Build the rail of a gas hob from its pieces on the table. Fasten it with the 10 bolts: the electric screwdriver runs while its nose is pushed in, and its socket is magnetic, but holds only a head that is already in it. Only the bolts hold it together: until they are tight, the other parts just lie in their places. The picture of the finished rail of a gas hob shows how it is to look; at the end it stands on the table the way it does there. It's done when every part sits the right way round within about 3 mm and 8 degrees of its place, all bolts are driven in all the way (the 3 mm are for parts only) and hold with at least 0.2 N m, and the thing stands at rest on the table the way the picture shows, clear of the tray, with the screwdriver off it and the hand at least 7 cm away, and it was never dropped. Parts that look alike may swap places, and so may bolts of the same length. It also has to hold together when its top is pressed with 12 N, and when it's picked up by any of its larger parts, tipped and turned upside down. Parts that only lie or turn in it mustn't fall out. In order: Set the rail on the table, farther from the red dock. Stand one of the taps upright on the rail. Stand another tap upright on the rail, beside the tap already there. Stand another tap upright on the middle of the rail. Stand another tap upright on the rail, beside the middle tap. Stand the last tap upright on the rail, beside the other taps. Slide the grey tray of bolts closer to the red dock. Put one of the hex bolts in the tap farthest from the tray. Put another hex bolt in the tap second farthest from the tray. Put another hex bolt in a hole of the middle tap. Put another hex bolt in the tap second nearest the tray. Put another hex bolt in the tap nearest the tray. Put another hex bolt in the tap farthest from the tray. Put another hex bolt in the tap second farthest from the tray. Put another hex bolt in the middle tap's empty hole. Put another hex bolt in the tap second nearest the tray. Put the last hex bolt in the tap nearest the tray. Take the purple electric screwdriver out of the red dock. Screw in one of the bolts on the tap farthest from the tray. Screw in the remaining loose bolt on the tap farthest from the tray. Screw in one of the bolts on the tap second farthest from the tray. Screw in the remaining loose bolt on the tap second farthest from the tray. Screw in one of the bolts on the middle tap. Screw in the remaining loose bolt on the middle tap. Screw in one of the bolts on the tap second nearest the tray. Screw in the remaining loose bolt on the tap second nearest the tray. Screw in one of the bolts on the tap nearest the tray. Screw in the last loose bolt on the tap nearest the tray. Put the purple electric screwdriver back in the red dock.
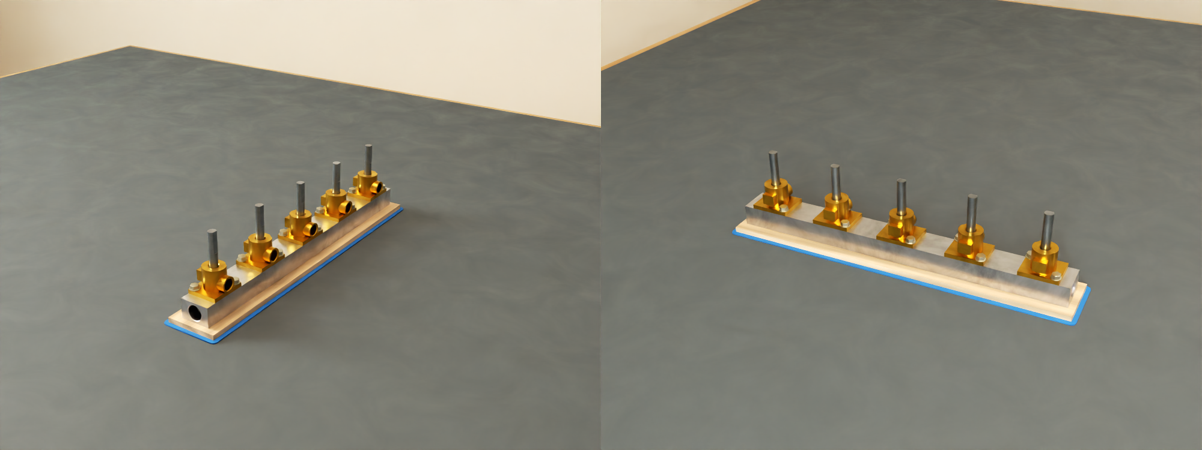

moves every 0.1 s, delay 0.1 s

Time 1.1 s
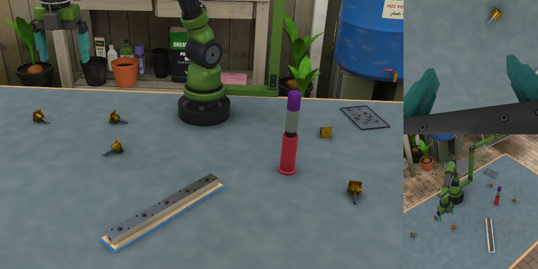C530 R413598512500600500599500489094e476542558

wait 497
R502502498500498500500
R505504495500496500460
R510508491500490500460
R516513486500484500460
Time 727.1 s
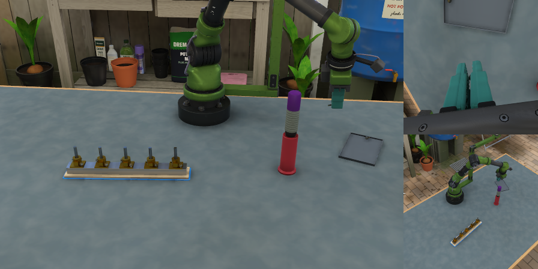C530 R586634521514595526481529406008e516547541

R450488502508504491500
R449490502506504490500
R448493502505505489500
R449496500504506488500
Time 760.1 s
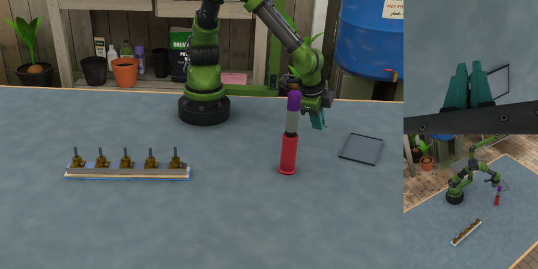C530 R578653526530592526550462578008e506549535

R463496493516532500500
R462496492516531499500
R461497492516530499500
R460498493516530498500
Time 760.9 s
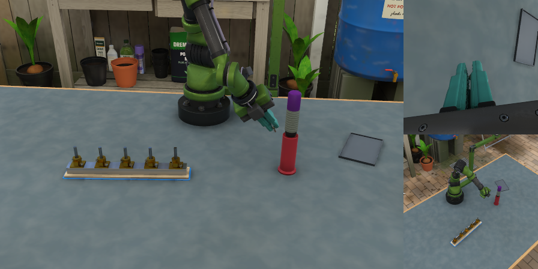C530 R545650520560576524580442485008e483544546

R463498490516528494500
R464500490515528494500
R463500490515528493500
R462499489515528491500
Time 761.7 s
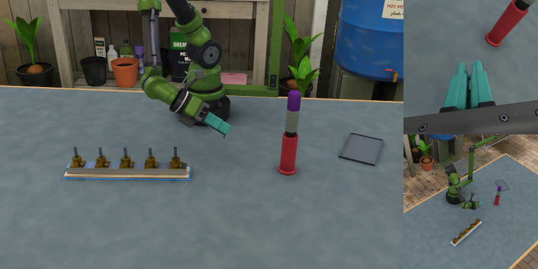C530 R512648511584554491519455413008e466548552

R461499487514525486500e484511495
R459501486513524485500
R461502485513522485500e483515490
R464502484513520485500
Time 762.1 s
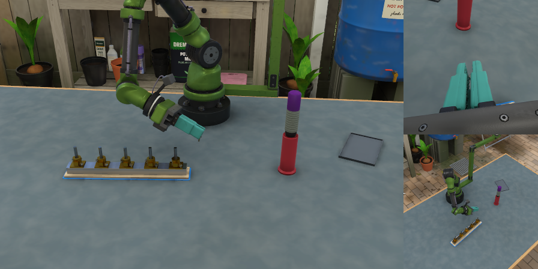C530 R495648505586541468477474406008e459552550

R468504484510517486500
R472506484507514488500
R479508485505509492500
R486509487503506496500
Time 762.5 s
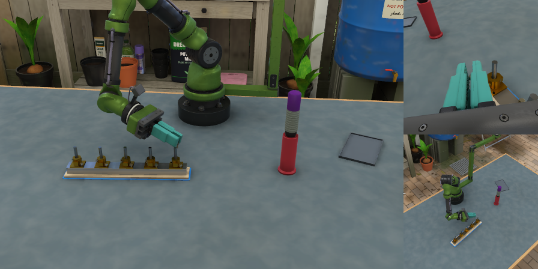C530 R481649498583529452451497413008e451560547

R494510490
R499509492
R502507494
R502505496
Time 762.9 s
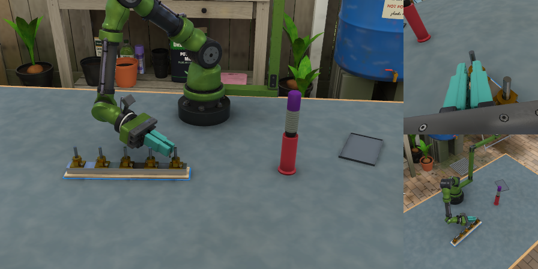C530 R477653493581527448446501416008e448565545

hold
hold
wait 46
R500501500
R500503500
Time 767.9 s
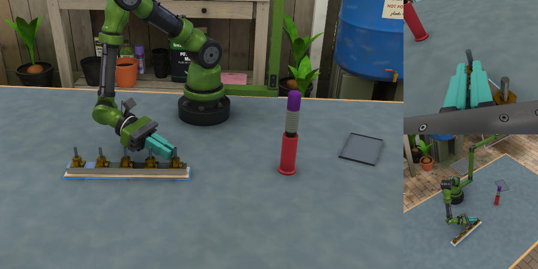C530 R478654492581527448446501416008e448566544

R500503500
R500502500
R500501500
R501501500
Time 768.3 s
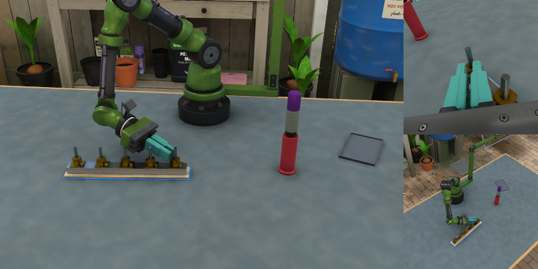C530 R478655492581527448446501416008e447566543

hold
R501500499
R501500499
hold
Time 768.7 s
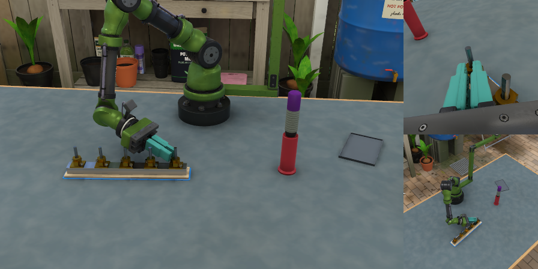C530 R478656492581527448446501416008e447567543

R500501500
R499502501
hold
R499503501
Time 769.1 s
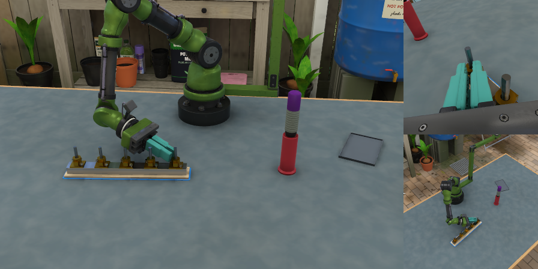C530 R478656492581527448446501416008e447567543

hold
R499503500
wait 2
R499503501500501501500
hold
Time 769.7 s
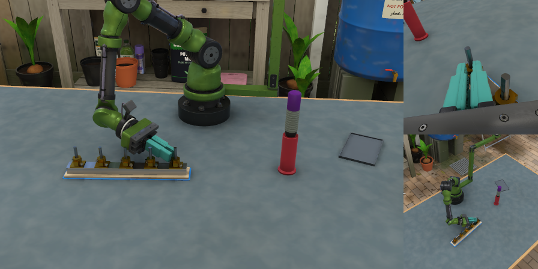C530 R478656492581526448446501416008e447567543

hold
hold
hold
hold
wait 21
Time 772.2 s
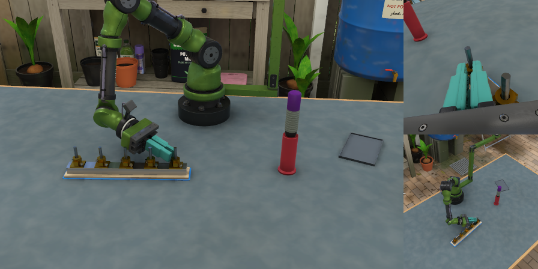C530 R478656492581526447445500416008e446567543

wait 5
R499501501
R498500501
R499500501
hold
hold
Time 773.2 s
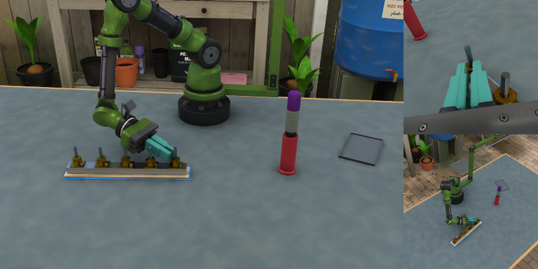C530 R478656492581527448445500416008e447567543

hold
R500501500
R500502500
R500503500
hold
R500504500
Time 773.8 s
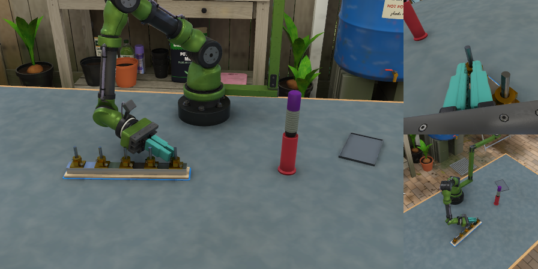C530 R478656493581526447445501416008e446567543

hold
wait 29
R500503500
R500500500
R500498500
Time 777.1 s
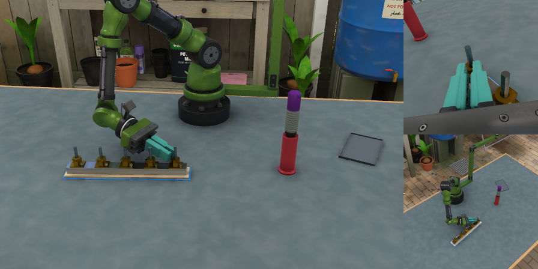C530 R478656493581526447445500416008e446567543

hold
R500500501
hold
R500501501
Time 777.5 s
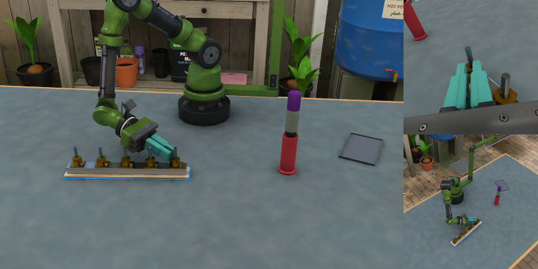C530 R478655493581527448445500416008e447566543

R500501500
R501501500
R501501499
R501501499
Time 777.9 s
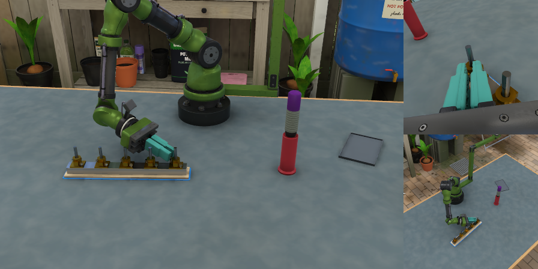C530 R478656493581527447445500416008e447567543

hold
hold
hold
R500501500
hold
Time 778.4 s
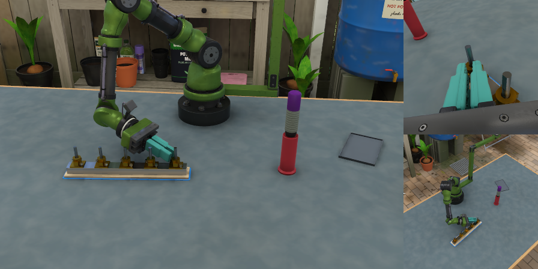C530 R478656493581527448445500416008e447567543

R500501500
R500501500
hold
hold
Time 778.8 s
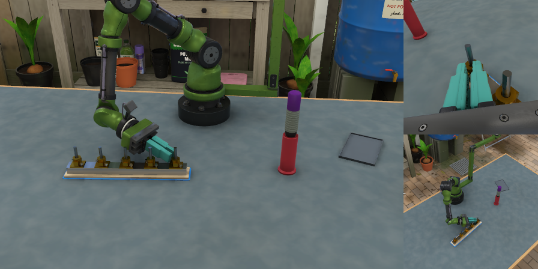C530 R478657493581527448445500416008e446567543

hold
hold
hold
hold
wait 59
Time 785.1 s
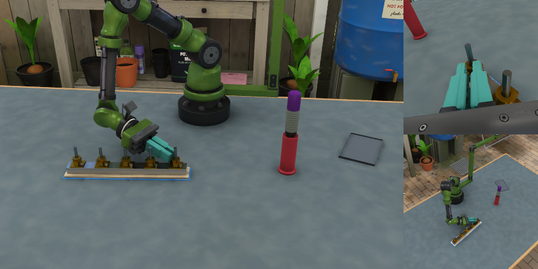C530 R478657493581527448445500416008e446567543

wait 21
R500500500500500500514
R500500500500500500504
hold
R499498500
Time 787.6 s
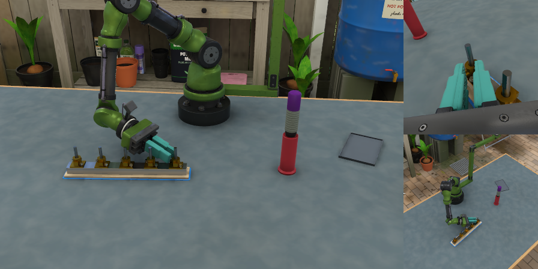C530 R478657493581527448445500416020e446567543

R498496501
R497492504
R495487507
R492482510e511485506
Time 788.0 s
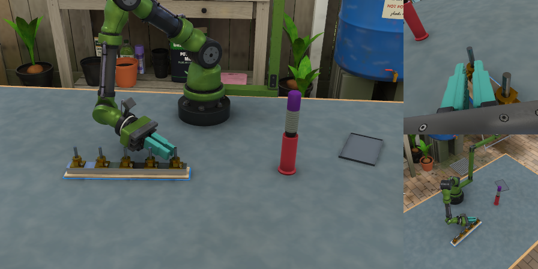C530 R477654494581527448445500416012e447566544

R490477511
R490472512500499500500e516481510
R491470513500499500540e520480508
R496472512500498502540
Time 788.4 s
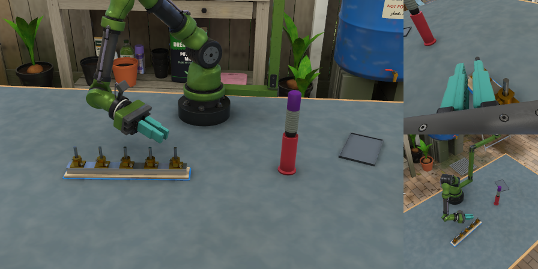C530 R473643499581527448446500416012e453559548

R503474511500496505540
R511476509500493508540
R519478507501490511531
R527482503501487514500
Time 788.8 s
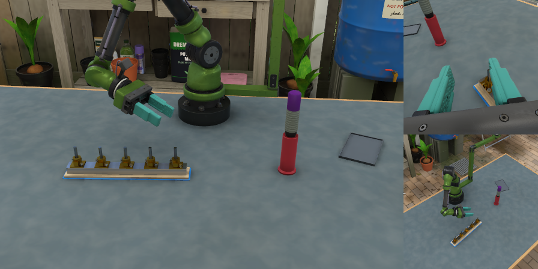C530 R475632503581535454452496412052e464549553

R532485500500485516500
R535487498500483516500
R535487497500482517500
R535487496500481517500
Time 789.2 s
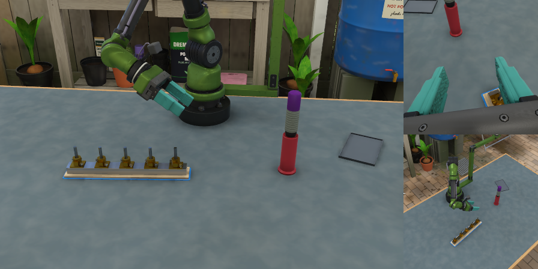C530 R490626503579555473476488404066e480541559

R535487495499481517500
R536487495497480518500
R537488494496479518500
R540488494496478518500
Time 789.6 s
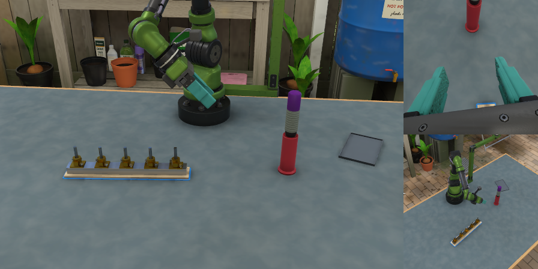C530 R505620501566575493509483402066e493538566

R541486494495477518500
R541485493494476519500
R541484493493475519500
R542484493492474519500
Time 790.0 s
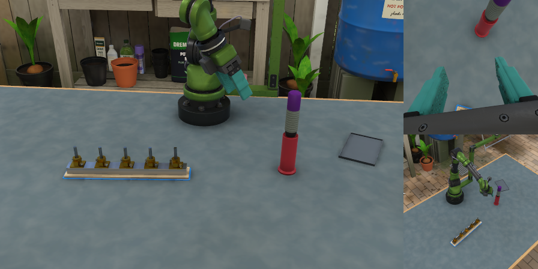C530 R523614498542590506547484413066e498537569

R543485492491474518500
R543486492492475517500
R541487492492477516500
R535490494494482513500
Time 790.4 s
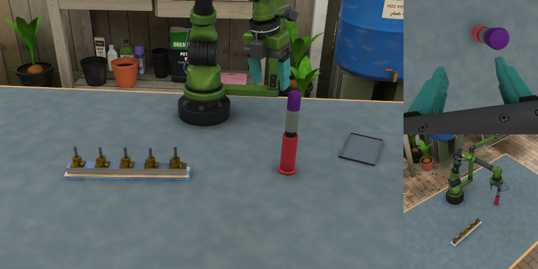C530 R541608495514599505579492439066e500538563

R527494496495486509500
R519498498497491505500
R512501499499496503500
R506502500
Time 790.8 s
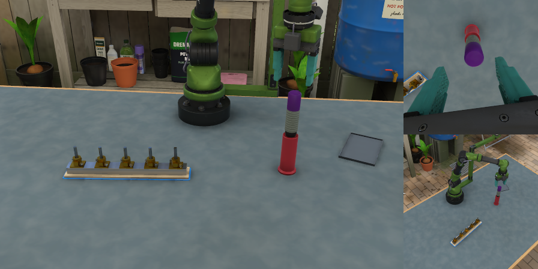C530 R552606494501600501589500455066e503540554

R502500500
hold
hold
hold
hold
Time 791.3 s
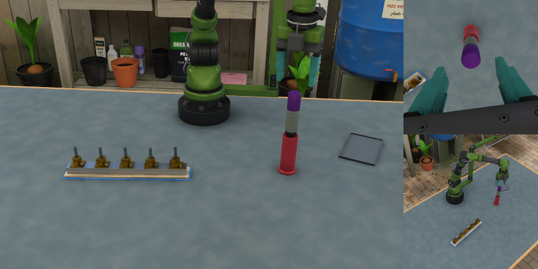C530 R553606494500600501589500455066e504540553

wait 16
R500501500
R500506501
R501512501
R500519500
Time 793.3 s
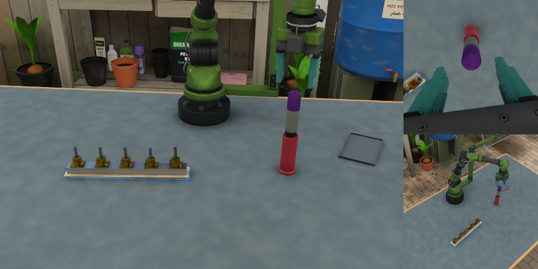C530 R553608494500600501589500455066e504540553

R500526500499499500500
R500529500
R500529501500500500500
R500527500
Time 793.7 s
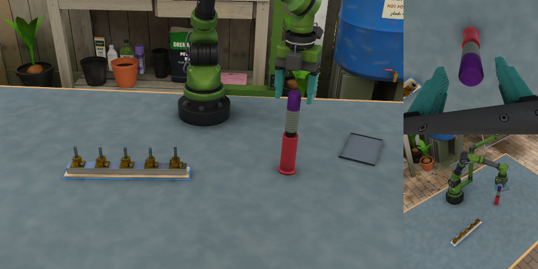C530 R553619494500600500590500456066e504541551

R500525500
R501519500
R501512501
hold
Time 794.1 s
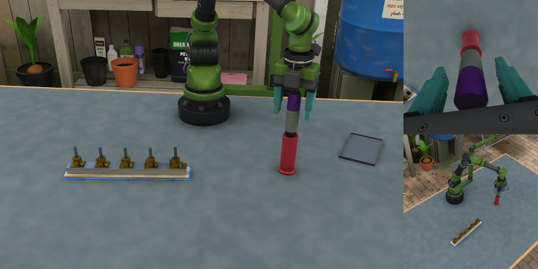C530 R553628494500600500590500456066e504542548

hold
R500500500
R500500500500500500460
R500500500500500500460
R500500500500500500460
hold
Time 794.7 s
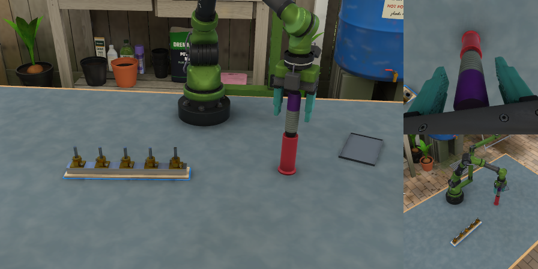C530 R553629494500600500590500456066e504542547

R500500500500500500460
R500500500500500500460
R500500500500500500468
hold
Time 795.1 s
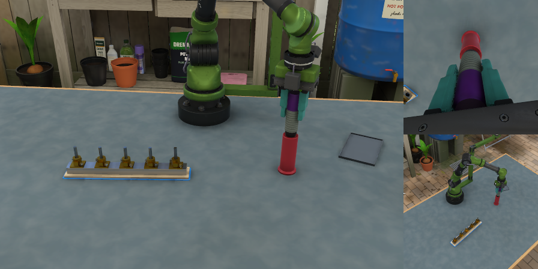C530 R553629494500600500590500456032e504542547

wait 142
R500499500
R500496500
R500491500
R500484499
R500477499
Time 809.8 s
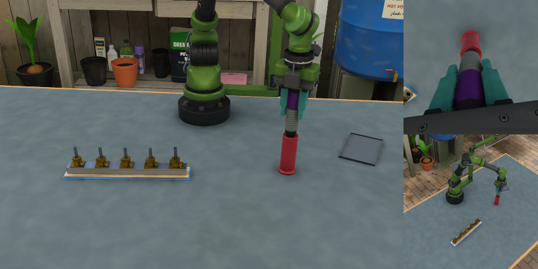C530 R553627494500600500590500456032e504542548

R500470499
R500466500
R500466500
R499467499
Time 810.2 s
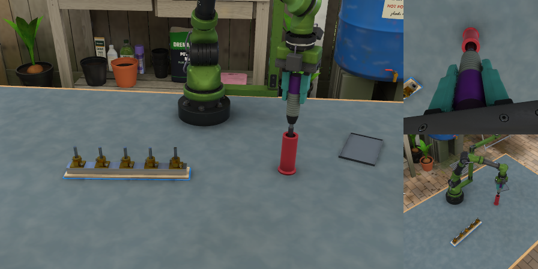C530 R553616494500600500590500456032e504541552

R497469498500502500500
R492470497500506500500
R481474496500511500500
R470480494500517500500
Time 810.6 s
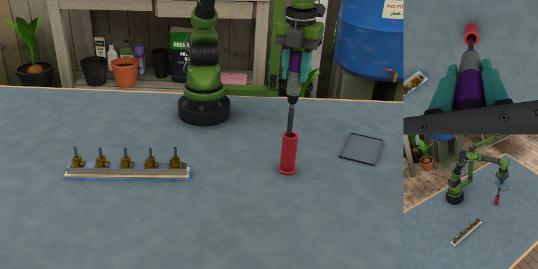C530 R551602493500600500588500452032e504540554

R458487493500523500500
R451492493500528500500
R447496495500531500500
R445498495500532501500
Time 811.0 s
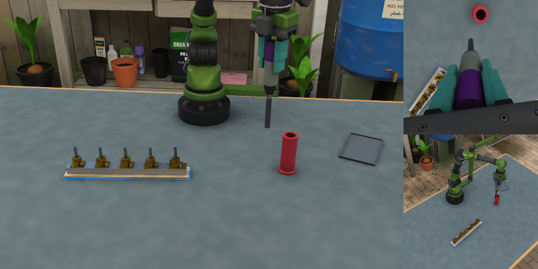C530 R535596491501600500568500426032e501538561

R444500493500532501500
R444502492500532500500
R444502494500532500500
R445502496500532501500
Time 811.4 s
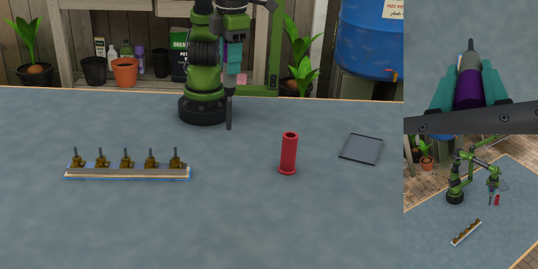C530 R511596488501600500526500403032e499538565

R447503497500532501500
R448504497500532500500
R448504499500532500500
R447505501500532501500
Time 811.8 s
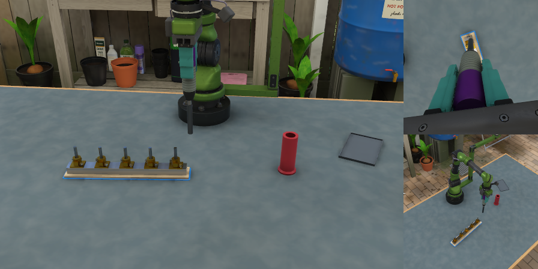C530 R487598486501600500478500403032e496538563

R445505504500532501500
R444505507500532500500
R446506507500532500500
R448507506500532500500
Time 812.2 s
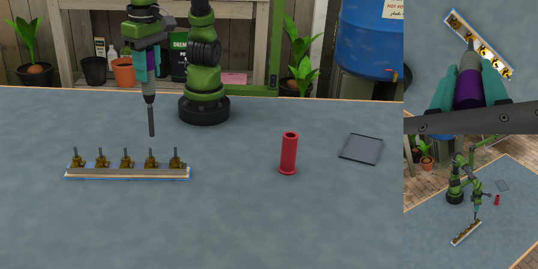C530 R464600488500600500435500424032e492539560

R448508507500532500500e481505489
R448508508500531501500
R447508508500531501500
R449509507500531500500
